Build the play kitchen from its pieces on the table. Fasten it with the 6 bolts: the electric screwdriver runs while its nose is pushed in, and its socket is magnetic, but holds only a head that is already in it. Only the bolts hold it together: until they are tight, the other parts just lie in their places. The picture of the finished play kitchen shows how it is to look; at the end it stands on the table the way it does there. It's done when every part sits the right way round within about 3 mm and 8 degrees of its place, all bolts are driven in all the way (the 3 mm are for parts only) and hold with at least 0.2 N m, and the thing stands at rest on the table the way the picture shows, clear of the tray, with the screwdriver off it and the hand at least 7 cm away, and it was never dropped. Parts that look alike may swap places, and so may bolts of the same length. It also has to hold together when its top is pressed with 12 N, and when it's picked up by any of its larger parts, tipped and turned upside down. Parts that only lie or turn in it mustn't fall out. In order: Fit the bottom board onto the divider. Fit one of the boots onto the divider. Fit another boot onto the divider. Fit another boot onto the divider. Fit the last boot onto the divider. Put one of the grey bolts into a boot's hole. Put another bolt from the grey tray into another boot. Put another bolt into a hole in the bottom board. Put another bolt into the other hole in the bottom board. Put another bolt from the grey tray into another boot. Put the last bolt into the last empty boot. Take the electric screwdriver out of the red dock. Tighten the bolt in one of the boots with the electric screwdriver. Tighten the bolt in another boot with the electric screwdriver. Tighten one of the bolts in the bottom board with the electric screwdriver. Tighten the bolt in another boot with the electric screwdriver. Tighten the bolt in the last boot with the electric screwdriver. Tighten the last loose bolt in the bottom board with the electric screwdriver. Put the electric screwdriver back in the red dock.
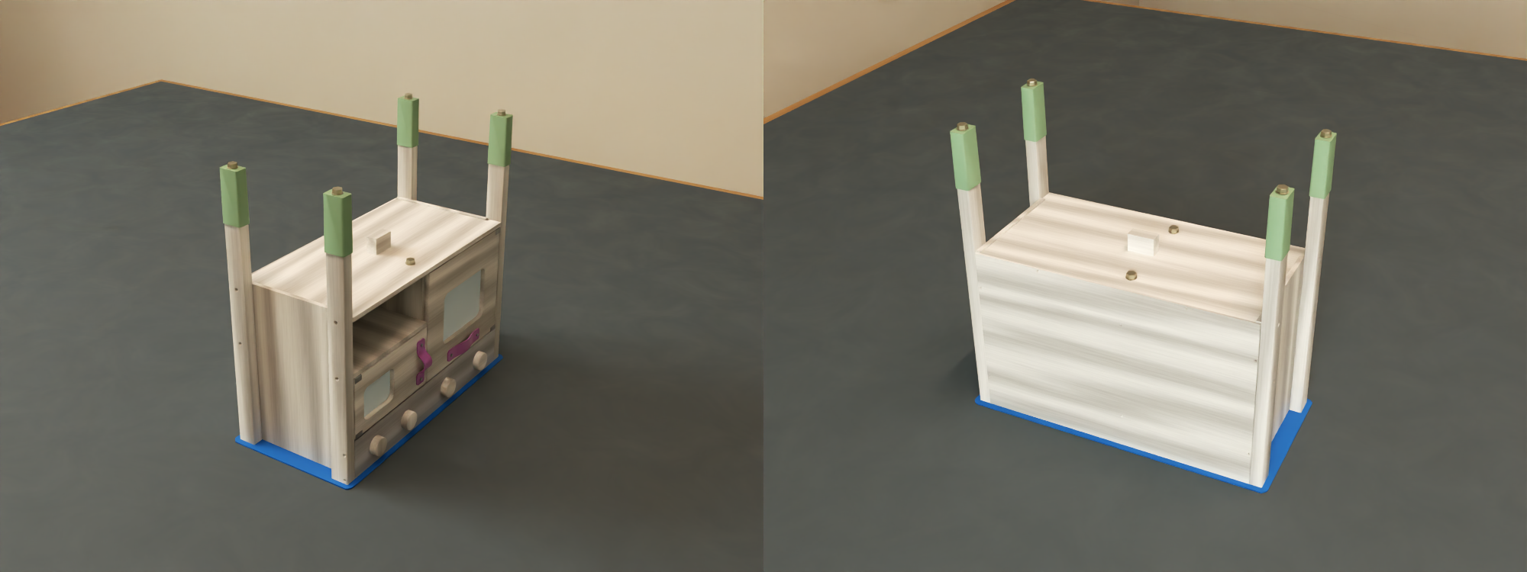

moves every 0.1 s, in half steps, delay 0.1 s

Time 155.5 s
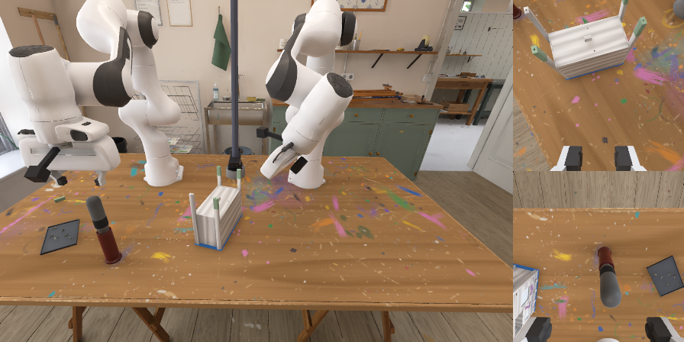C527 R395580379500600500400500502080e387491493 L514583405457587525552501586027e560489497

L538494506496464490500
L538496508496466490500
L538494508496466490500
L539494505498464490500
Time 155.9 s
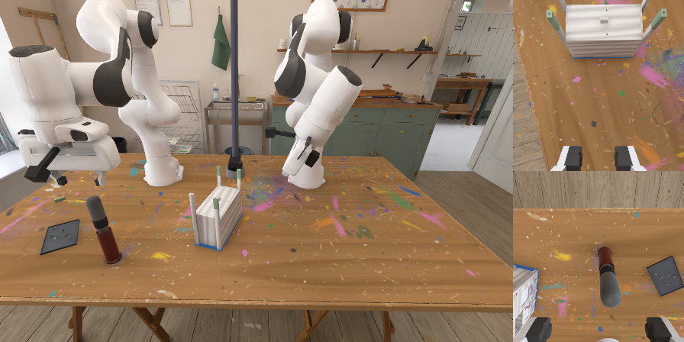C527 R395580379500600500400500502080e387491493 L522582406458590511527501596027e559488507

L539494505499464492500
L539494505499464492500
L540494507500464490500
L540494507500464490500
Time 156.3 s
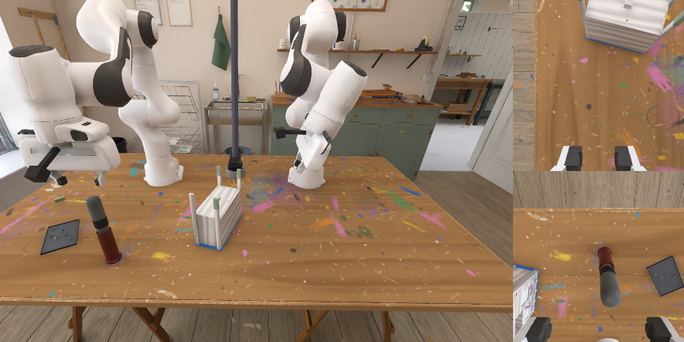C527 R395580379500600500400500502080e387491493 L531581407462593499499501600027e558488516

L538496508500464490500
L538496508502464489500
L542496507503464491500
L541494505503464491500
